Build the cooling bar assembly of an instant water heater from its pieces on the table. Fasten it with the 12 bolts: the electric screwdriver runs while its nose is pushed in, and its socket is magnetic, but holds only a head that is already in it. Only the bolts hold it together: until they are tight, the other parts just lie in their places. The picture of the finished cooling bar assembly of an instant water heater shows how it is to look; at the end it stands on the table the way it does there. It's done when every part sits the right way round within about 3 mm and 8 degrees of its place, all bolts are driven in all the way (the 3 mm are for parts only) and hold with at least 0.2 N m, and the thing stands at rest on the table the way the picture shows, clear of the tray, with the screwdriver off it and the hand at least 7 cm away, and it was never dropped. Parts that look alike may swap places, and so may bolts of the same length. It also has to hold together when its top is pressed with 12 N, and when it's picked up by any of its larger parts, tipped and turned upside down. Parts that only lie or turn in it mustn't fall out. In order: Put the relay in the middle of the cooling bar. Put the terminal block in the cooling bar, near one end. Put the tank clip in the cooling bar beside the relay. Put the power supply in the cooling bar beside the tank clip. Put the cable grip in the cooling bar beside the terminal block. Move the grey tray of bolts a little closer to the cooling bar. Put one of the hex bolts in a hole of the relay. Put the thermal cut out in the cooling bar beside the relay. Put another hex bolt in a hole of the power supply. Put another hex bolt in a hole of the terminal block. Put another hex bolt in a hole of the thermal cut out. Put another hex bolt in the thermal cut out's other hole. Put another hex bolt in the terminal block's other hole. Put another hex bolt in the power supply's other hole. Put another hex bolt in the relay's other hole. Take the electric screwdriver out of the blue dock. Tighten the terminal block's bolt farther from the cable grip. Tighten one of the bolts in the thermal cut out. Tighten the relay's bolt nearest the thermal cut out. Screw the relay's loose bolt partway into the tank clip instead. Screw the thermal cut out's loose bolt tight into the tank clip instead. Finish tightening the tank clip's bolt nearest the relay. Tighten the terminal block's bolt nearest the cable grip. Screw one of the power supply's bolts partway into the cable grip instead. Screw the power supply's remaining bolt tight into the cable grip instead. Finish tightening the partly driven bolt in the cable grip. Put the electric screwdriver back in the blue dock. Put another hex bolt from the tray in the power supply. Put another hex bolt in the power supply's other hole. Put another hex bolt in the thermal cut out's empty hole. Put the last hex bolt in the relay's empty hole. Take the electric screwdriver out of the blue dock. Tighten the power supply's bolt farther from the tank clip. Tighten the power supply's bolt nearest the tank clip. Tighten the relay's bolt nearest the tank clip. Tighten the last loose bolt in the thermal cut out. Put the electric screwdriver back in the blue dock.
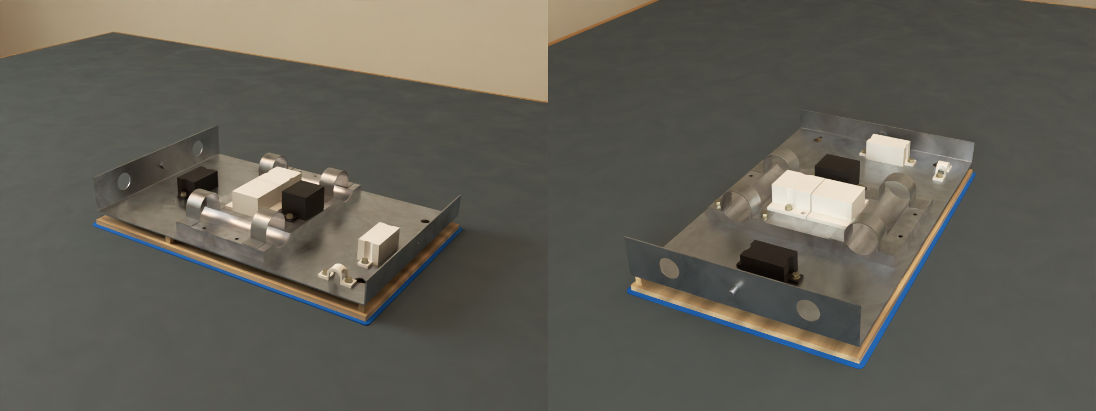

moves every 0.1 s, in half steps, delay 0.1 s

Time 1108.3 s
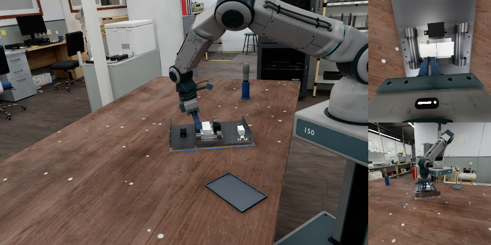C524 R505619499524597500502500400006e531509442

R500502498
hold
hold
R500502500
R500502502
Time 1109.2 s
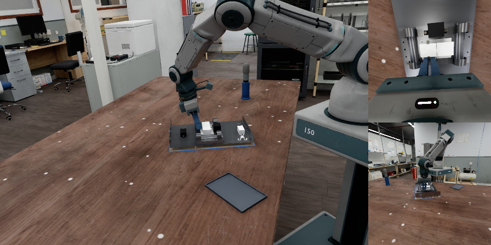C524 R505619499524597500502500400006e531509442

hold
hold
hold
hold
hold
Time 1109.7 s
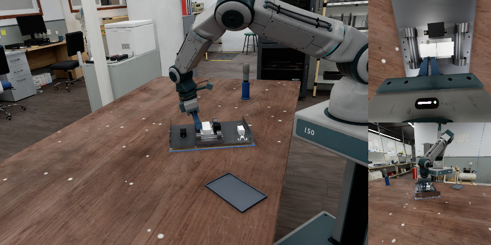C524 R505619499524597500502500400006e531509442

hold
hold
hold
hold
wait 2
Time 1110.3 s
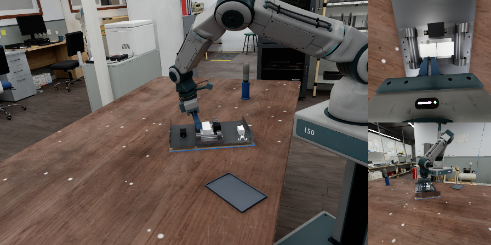C524 R505619499524597500502500400006e531509442

hold
hold
hold
hold
hold
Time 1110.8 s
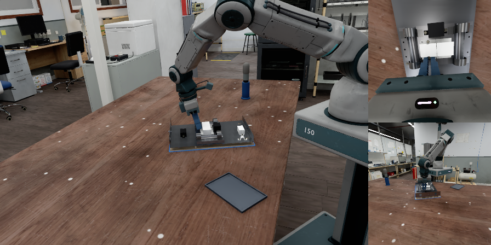C524 R505619499524597500502500400006e531509442

hold
hold
hold
hold
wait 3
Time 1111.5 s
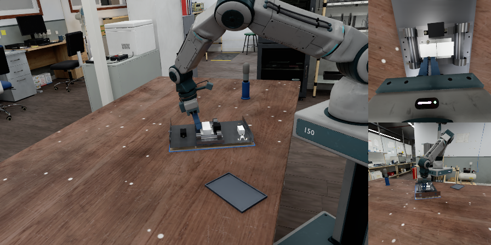C524 R505619499524597500502500400006e531509442

hold
hold
hold
hold
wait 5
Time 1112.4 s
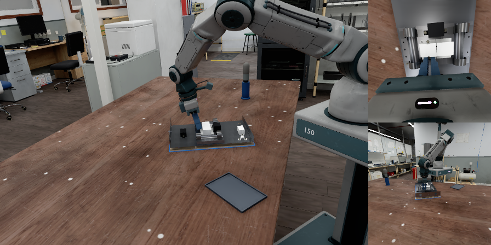C524 R505619499524597500502500400006e531509442

hold
hold
hold
hold
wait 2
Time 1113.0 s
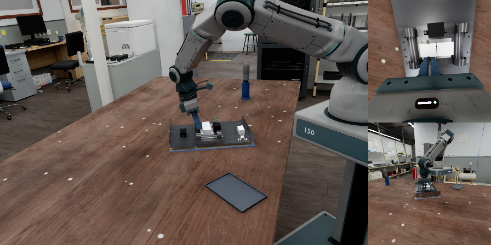C524 R505619499524597500502500400006e531509442

hold
hold
hold
hold
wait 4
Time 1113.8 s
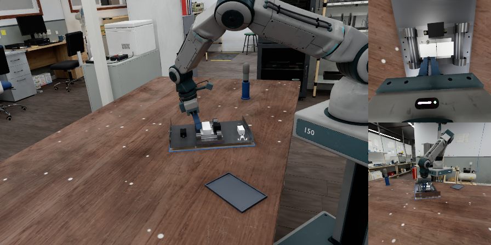C524 R505619499524597500502500400006e531509442

hold
hold
hold
hold
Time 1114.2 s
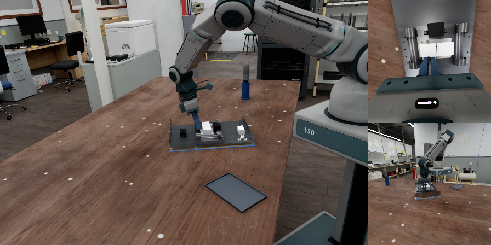C524 R505619499524597500502500400006e531509442

hold
hold
hold
hold
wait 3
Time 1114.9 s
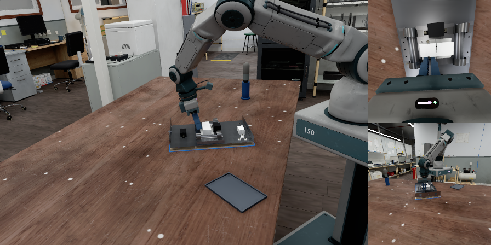C524 R505619499524597500502500400006e531509442

hold
hold
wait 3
R500500502
hold
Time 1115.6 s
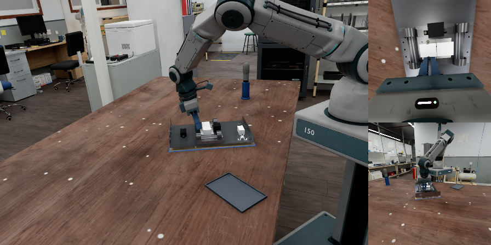C524 R505619499524597500502500400006e531509442

R500498502
hold
hold
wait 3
R500498502500500500506
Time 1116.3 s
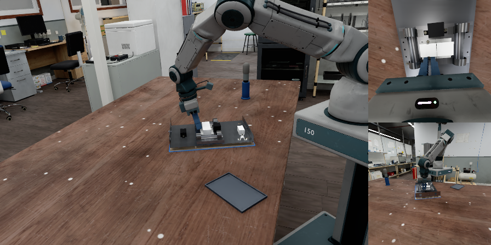C524 R505619499524597500502500400006e531508442

hold
hold
hold
R498494500
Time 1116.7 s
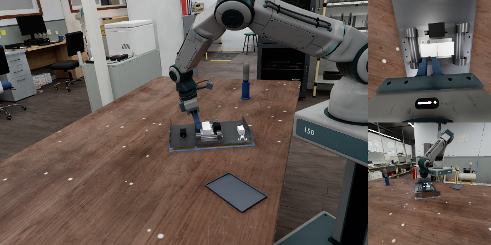C524 R505619500524597500502500400012e531508442

R494476502500498500500
R493458514500492500500
R494454532500480502500
R498460546498470504500
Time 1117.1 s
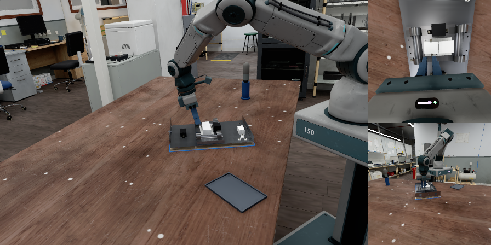C524 R504613502523597501506500400012e532506442

R503472556498464504500
R507482558498462504507
R509488558498460504500
R509490560498460504508
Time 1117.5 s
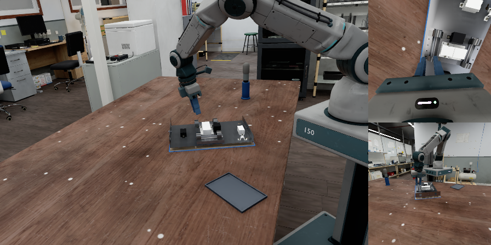C524 R504607513519598506532499405019e535502448

R509488558498460502500
R509486556498462502508
R511486554498462502500
R515486553498462502507
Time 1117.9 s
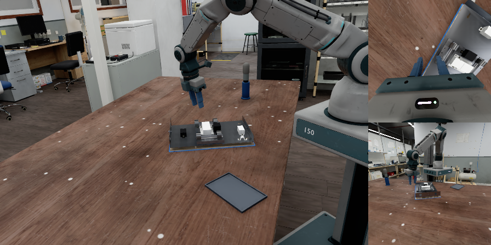C524 R506605525515598509558499418035e538500457

R516486551498460500500
R518484549496460500508
R520486547496462500500
R524486547496462500508
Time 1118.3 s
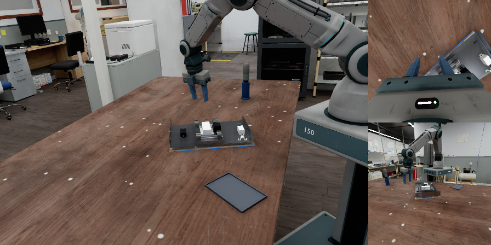C524 R510602536512599511579497439050e542497466

R524486545496462500500
R524482545496462500500
R524484543494462500500
R526486541494462498500
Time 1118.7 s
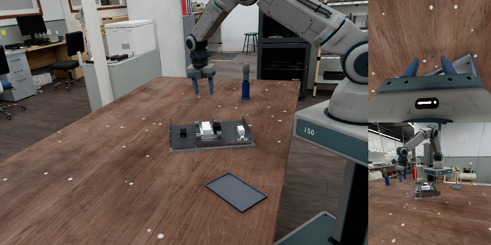C524 R515598546509599511593496463058e548495474

R528486541494462498500
R528484539494460500500
R530482541496460500500
R530484541496462500500
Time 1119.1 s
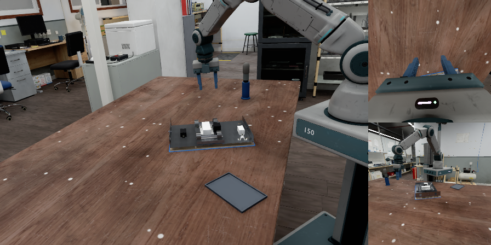C524 R521595554507599509600494492058e554493482

R528484539496462500500
R528484541496462500500
R530484543496462500500
R528484543496462500500
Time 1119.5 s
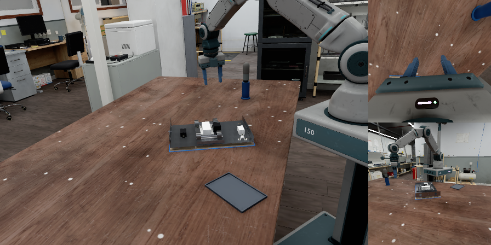C524 R527592563504600507598494521058e560492489

R528486541496462500500
R528486539496460502500
R528486539496460502500
R528486541496462502500
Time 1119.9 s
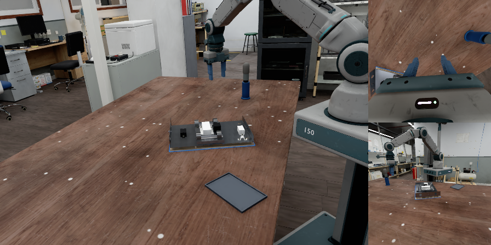C524 R533589572502600505588496548058e567493496

R526486539498462500500
R526486539498460502500
R528486539498460502500
R532486539498462502500
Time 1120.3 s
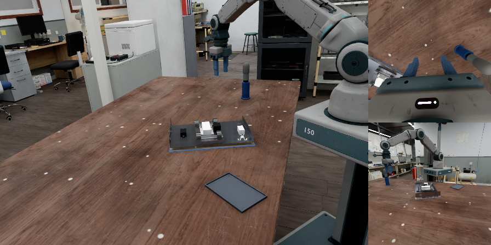C524 R538586580499600503570498571058e573495503

R534484536498462500500
R540480536498462500500
R548480536500462500500
R556480533500460500500
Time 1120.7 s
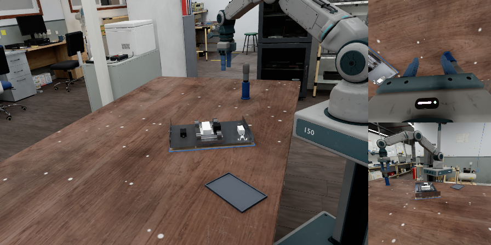C524 R546582588498600502547499588058e579498509

R561480529498460500500
R567478529498462498500
R573478527500462498500
R571478523500464498500
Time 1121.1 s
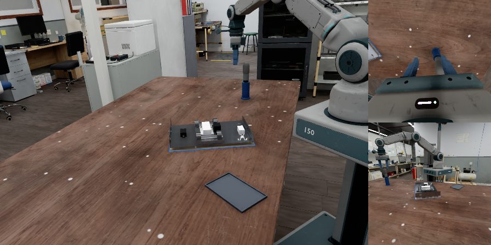C524 R560578595499600500520500598058e587499513

R561486517500470498500
R545498514500478498500
R524508509500488498500
R510512504
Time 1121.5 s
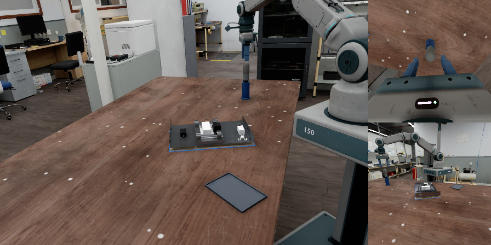C524 R572576599500600500500500600058e594498515

hold
R500502500500500500500
hold
hold
hold
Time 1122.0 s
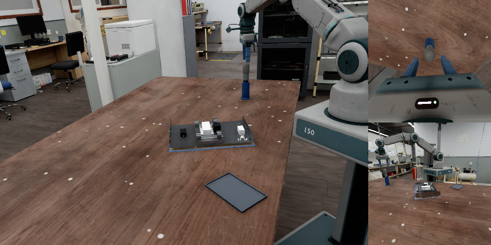C524 R572577599500600500499500600058e595499516

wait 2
R498504500
R498522500
R500542502
R502554502
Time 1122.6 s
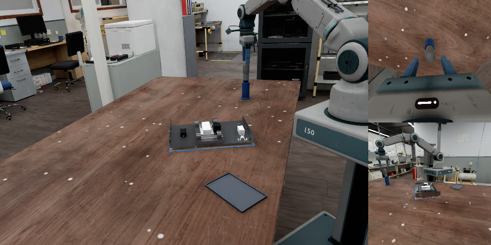C524 R572580599500600500499500600058e595500516

R504560500
R504562500
R502558500
R500548500
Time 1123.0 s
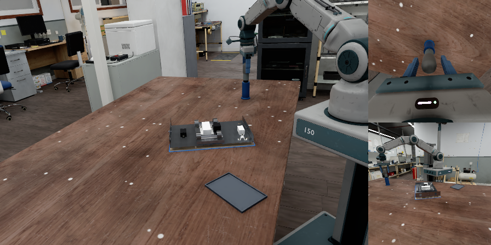C524 R573593599500600500499500600058e594504519

R500536500
R500524500
R500516498
R500510500
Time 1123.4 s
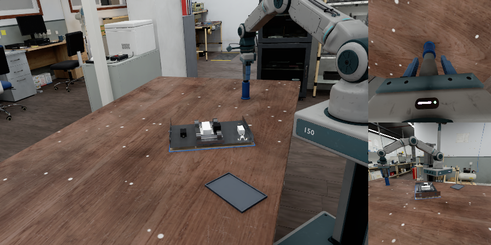C524 R573600599500600500499500600058e594508520

R500508500
R500506500
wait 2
R500504500
hold
R500504500500500500460
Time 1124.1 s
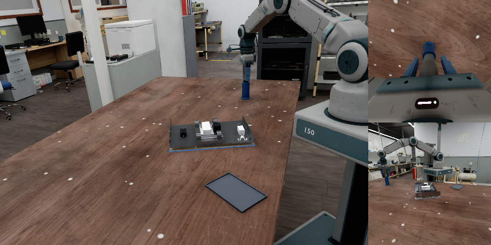C524 R572601599500600500499500600058e594509521

R500504500500500500460
R500504498500500500460
R500504500500500500466
R500502502
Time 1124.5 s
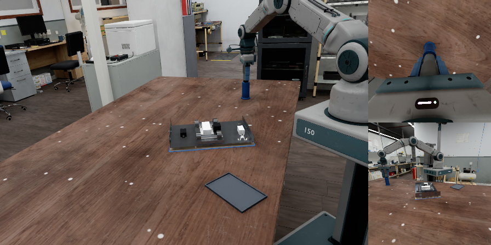C524 R572601599500600500499500600034e594508521

R500492502
R500476502
R500458500
R498444498
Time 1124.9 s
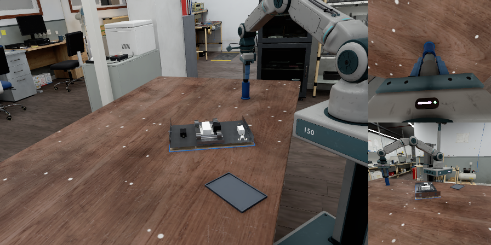C524 R572598599500600500499500600034e594508520

R498434498
R498426500
R500428500
R500436500
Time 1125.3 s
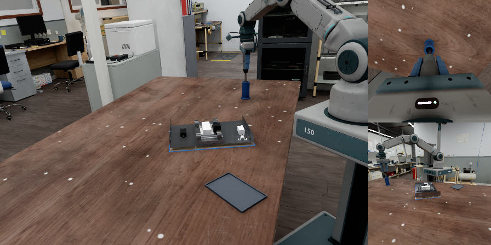C524 R572584599500600500499500600034e594502518

R502452498
R502468496
R502482498
hold
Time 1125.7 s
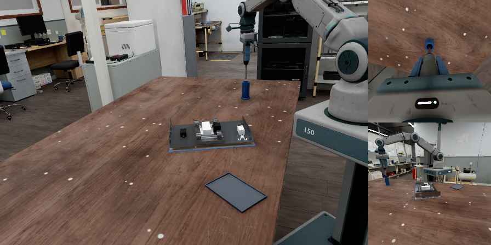C524 R572576599500600500499500600034e595499516

hold
hold
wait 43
R496494496
R489488486
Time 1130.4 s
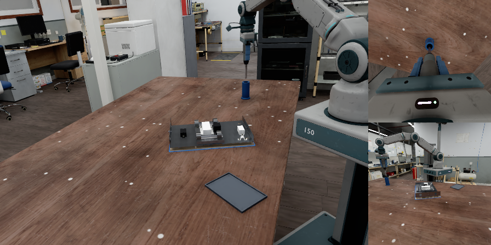C524 R572575599500600500499500600034e595499516

R475484471
R456490450
R441498433
R434504421
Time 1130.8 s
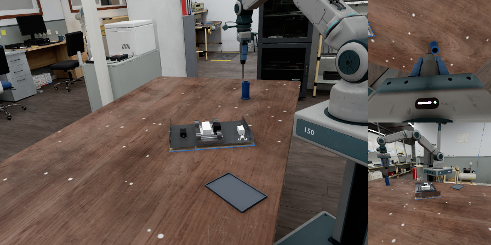C524 R565574591500600500499500600034e593493511

R434504419e480458457
R434506421
R434506421
R432506421
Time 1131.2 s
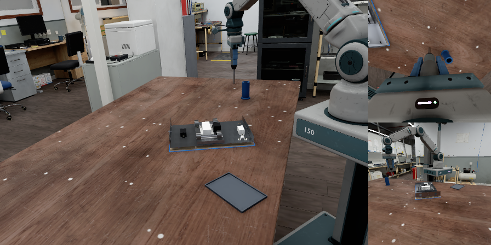C524 R551575574500600500499500600034e588484502

R432506421
R432508421
R430508419
R430508419
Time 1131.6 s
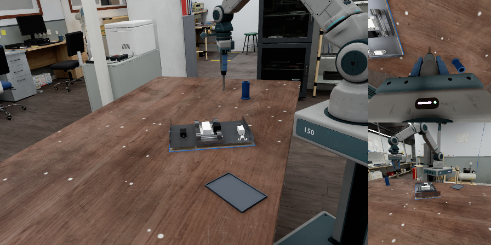C524 R537577558500600500499500600034e582480493

R432506419
R434506421
R434506421
R434506419
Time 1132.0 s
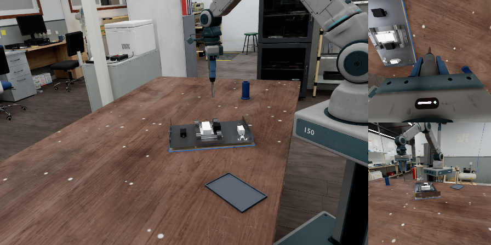C524 R523579540500600500499500600034e576477485

R434506417
R434508417
R434508419
R432508423
